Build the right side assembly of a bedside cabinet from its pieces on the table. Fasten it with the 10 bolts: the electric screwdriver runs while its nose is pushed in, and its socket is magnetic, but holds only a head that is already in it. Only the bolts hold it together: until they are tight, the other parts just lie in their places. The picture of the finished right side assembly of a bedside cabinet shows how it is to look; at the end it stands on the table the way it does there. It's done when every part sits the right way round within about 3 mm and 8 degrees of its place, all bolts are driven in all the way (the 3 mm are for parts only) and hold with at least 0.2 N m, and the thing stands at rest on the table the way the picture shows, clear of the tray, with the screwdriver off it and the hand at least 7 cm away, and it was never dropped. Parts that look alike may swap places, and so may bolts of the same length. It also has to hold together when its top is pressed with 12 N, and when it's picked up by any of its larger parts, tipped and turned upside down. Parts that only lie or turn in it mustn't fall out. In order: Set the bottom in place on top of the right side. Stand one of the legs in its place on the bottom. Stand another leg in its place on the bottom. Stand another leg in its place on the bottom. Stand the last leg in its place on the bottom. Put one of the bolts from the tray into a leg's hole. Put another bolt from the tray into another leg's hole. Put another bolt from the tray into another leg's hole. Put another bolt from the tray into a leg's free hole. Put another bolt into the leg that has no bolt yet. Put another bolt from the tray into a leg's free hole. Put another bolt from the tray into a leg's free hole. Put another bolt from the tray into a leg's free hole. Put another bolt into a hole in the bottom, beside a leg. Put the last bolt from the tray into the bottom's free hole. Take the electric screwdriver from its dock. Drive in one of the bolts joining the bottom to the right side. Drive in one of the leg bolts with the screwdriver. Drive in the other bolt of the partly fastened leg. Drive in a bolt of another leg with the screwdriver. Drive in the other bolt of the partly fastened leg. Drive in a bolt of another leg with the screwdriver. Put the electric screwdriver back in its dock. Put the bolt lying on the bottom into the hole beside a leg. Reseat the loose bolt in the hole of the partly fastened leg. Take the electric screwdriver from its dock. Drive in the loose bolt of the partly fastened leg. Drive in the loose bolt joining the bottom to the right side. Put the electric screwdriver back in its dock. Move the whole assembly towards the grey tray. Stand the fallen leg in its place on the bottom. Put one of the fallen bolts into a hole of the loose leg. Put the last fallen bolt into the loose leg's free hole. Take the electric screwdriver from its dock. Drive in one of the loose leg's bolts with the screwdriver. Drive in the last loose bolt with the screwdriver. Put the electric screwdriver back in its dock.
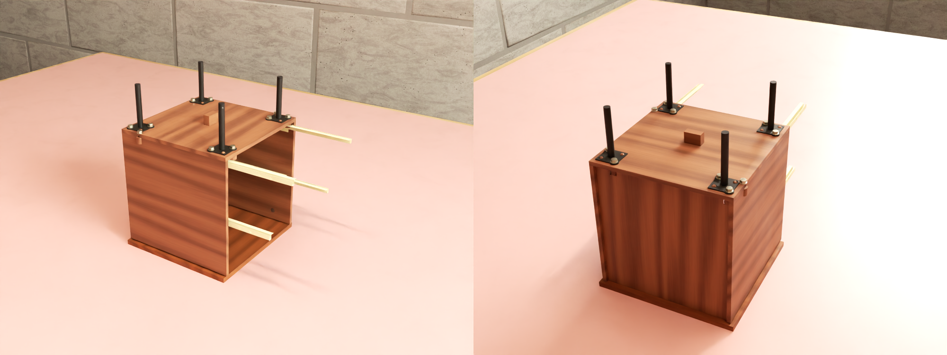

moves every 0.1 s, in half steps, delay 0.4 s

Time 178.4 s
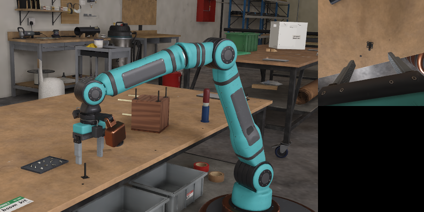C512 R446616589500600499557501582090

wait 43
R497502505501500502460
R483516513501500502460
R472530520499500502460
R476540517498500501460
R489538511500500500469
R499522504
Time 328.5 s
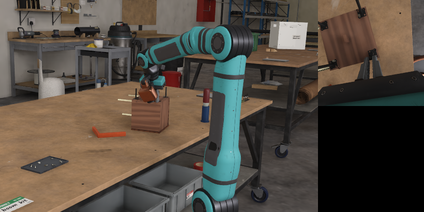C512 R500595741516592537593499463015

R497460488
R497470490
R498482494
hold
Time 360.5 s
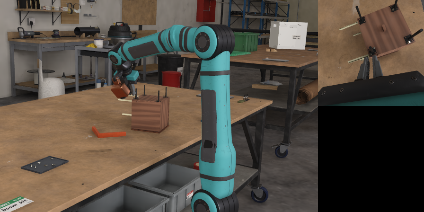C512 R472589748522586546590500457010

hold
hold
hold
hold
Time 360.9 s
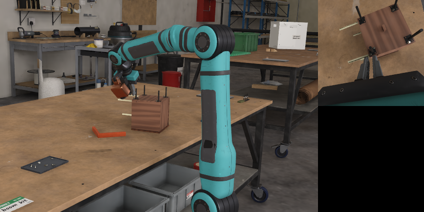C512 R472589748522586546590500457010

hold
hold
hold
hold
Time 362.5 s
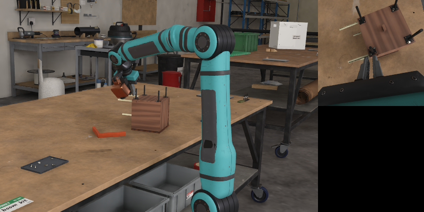C512 R472589748522586546590500457010

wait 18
R497500488498500501505
R485504469494498500500
R470512442489496499497
R454518415483492498500
R443524397479490499500
R436526387475490501500
R433528382475490501500
R432526380473490501500
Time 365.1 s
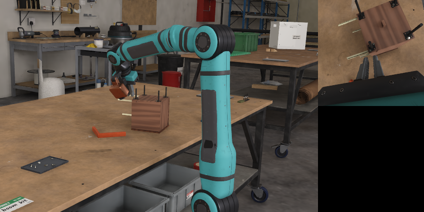C512 R469590743522587544591498458012

R433524382474490503500
R433522382474490503500
R433524383474488503500
R433528383474488503500
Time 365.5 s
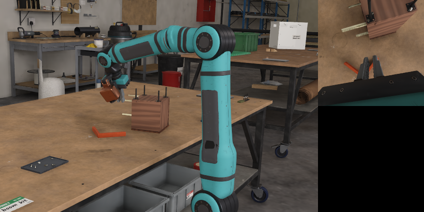C512 R459594726520592533593493464012

R432528386474488503500
R432528388474490503500
R430524388474488505500
R430524388474488505500
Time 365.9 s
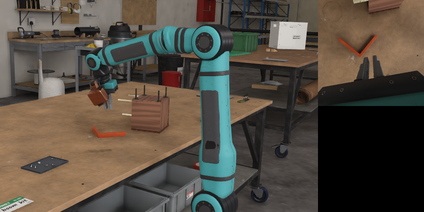C512 R447599705517596521595489471012

R434522385474488505500
R436522385474490505500
R437522384475490507500
R433522383475490507500
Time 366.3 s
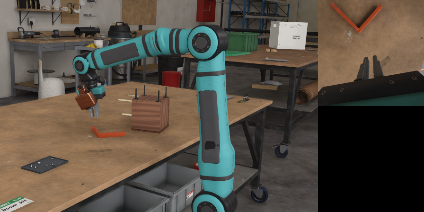C512 R434604686515599508597487479012

R431524382475488507500
R429524383475488507500
R432522386475488507500
R435520389475490509500
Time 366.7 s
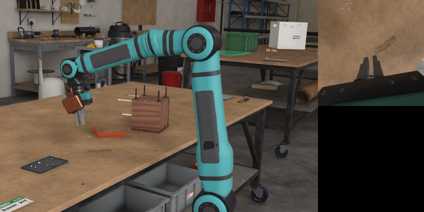C512 R423608667512599495598487488012

R437518389475490509500
R437520384475490509500
R439518382475488509500
R437520384476490511500
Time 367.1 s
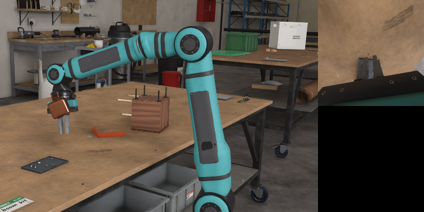C512 R410612647509598482599490497012

R443518397478490510500
R455516419482494509500
R471512446487496506500
R486504473493498504500
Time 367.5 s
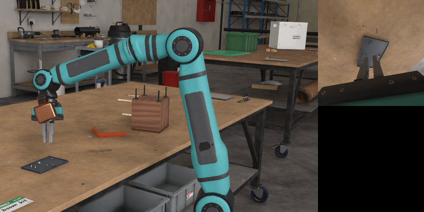C512 R399616627507595469600494504012

hold
R499498498
hold
hold
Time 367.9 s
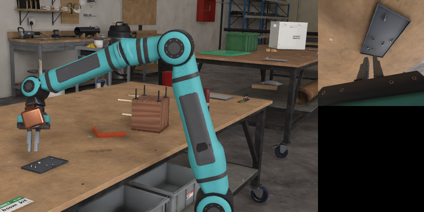C512 R390619612504591460600500509012

hold
hold
hold
hold
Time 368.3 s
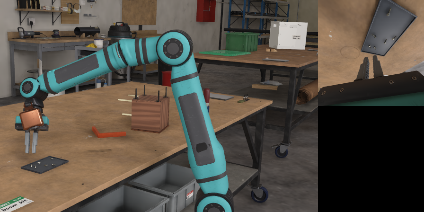C512 R389620611503591459600501510012

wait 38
R502498501496500499500
R502504501487500499500
R502512501474500497500
R502520499459498495500
R502524501447498494500
R502526501443498495500
R505522503445500494500
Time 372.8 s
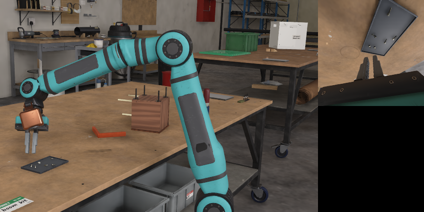C512 R389620611504590456600501509012

R504516501455498496500
R502510501468500496500
R501512502
R502514501494500500500
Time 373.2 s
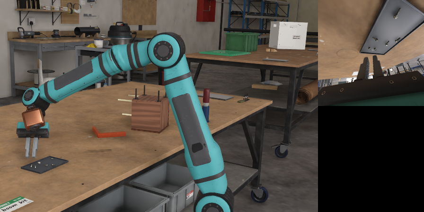C512 R389624611507575434599500510012

R502516499
R504514499
R502508499
R504504501
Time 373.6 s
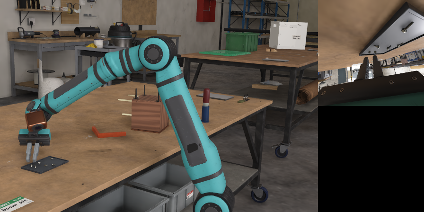C512 R390627611508558419599500510012

R502500501
hold
hold
hold
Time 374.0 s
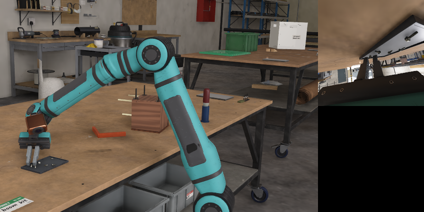C512 R390630611509558419599501511012

hold
R502498499500500500488
hold
hold
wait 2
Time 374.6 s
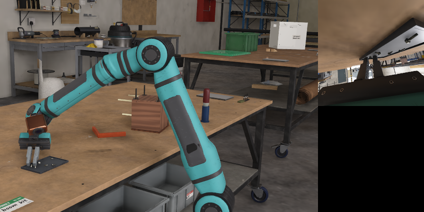C512 R390631611509558419599501511012

hold
hold
hold
hold
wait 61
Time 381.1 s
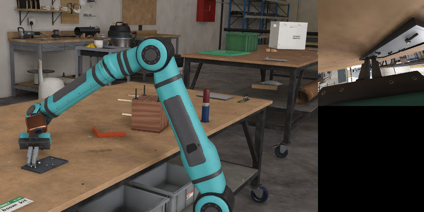C512 R390631611509558419599500511006

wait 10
R502496501
R503478503508500500500
R503454512518502499500
R516436537528506495500
R534436572531512485500
R553444602529518476500
R562454614523522471500
R567462617520524468500
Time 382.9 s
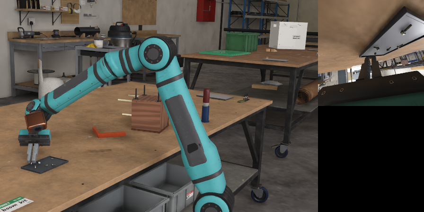C512 R390627612509563422599499510006

R565466619520526468500
R565466619520526468500
R564464620521526469500
R563466618521528469500
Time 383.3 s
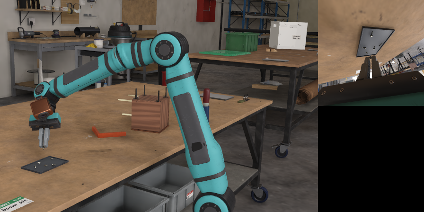C512 R398618628510573432599485498006

R561468616523528469500
R561472618523528471500
R564476621523528471500
R564476621522528473500
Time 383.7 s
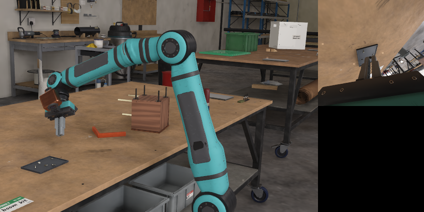C512 R409612648514578439593468480006

R561478618522530473500
R559474619524530473500
R562470620524530473500
R568468620524530475500
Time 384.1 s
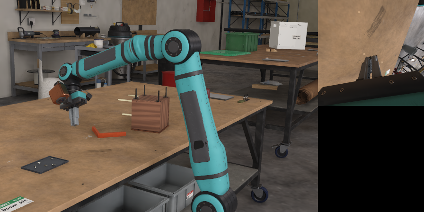C512 R420607669517582446581457460006

R572468619525530477500
R572470619525530477500
R568468620525530477500
R564470621525532477500
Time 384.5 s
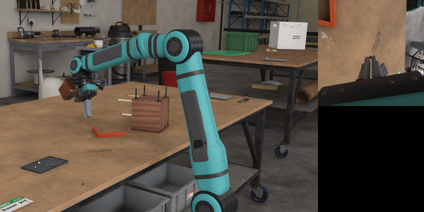C512 R430603689521586454564452440006

R562468620527532478500
R561470618528532480500
R559470617528532480500
R559472617526532481500
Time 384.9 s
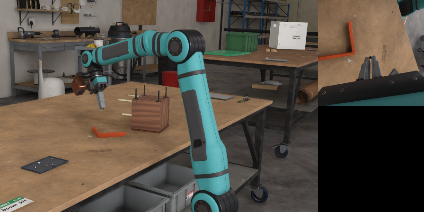C512 R442598710525589461545454424006

R559472619526532482500
R561470618528532482500
R563468616529532484500
R558468615529532484500
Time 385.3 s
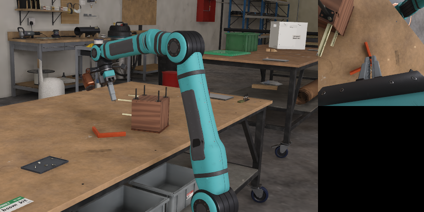C512 R453592731529591470523463410006

R556466613529532486500
R554468616529532486500
R556472615529532486500
R557496596526526489500
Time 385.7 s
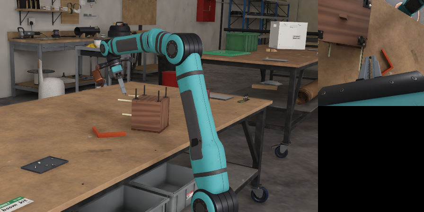C512 R464587751533592478501476403006

R555524572520520490500
R546544539513512494500
R533550516
R519538501
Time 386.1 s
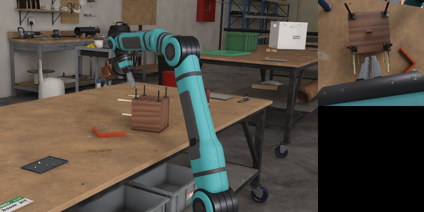C512 R473582771537592486480493402006

R510520497
hold
hold
hold
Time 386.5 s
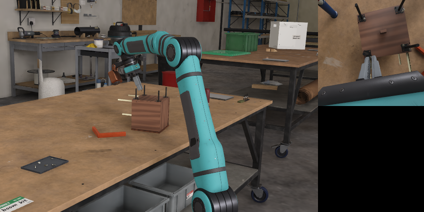C512 R481589778539591490473501404006

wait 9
R501498498
R500502500498500501500
R500504500
R500504500
R499504498
R501504498
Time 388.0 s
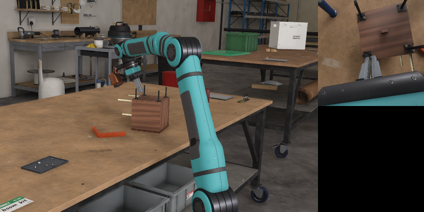C512 R481591778539591490473501404006

R499504498
R502506499
R499504498
R501504498
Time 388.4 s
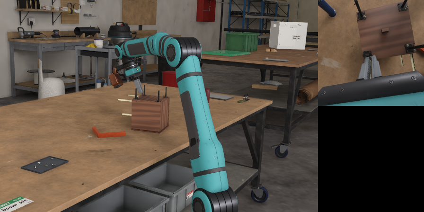C512 R481592779539591489473500404006

R499504498
R501504496
R501506496
R501504498
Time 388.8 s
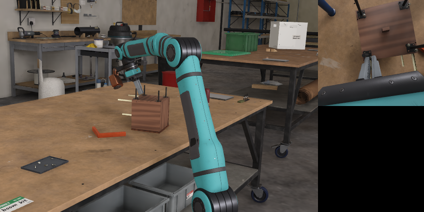C512 R481594779539591489473500404006

R501496498
R499496498
hold
hold
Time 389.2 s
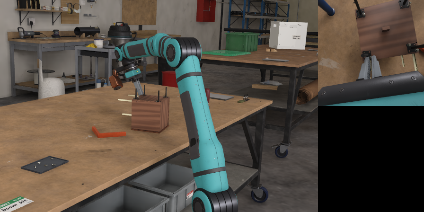C512 R481595779539591489473500404006

hold
hold
hold
hold
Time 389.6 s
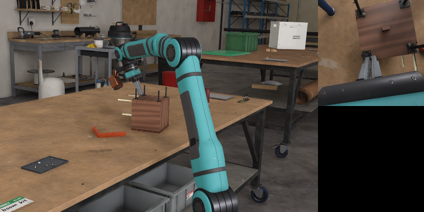C512 R481595779539591489473500404006

R499498498
hold
hold
hold
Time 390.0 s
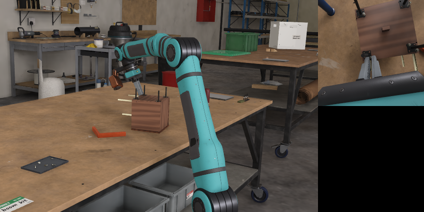C512 R481595779539591489473500404006

R501500498
hold
R502500499
hold
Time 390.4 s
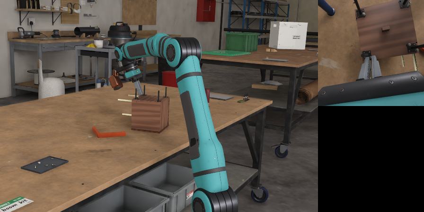C512 R481595779539591489473500404006

hold
R499500498
hold
R501500498
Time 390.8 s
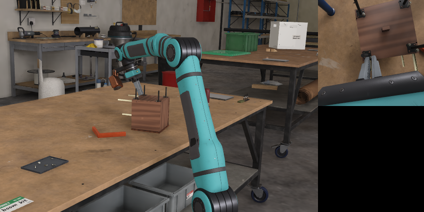C512 R481595779539591489473500404006

hold
hold
hold
hold
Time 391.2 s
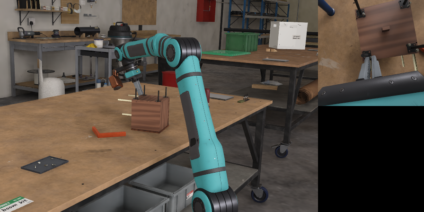C512 R481595779539591489473500404006

R501498498
R501498498501500502514
R501498498501500502504
hold
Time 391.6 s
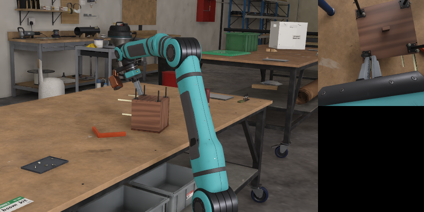C512 R481595779539591489473500404006

hold
R499494498
R496482499
R492468500
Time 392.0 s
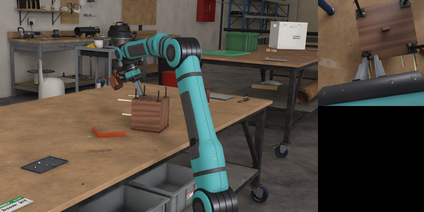C512 R481595779539592489473500404011

R490460501
R490464501
R494476500
R498488499
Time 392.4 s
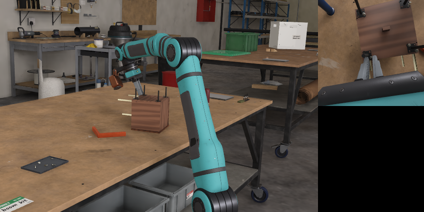C512 R481594779538592489473500404010

hold
hold
hold
hold
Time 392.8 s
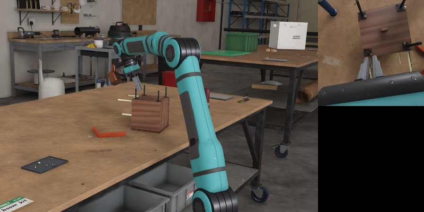C512 R479589780538592489473500404010

hold
hold
hold
hold
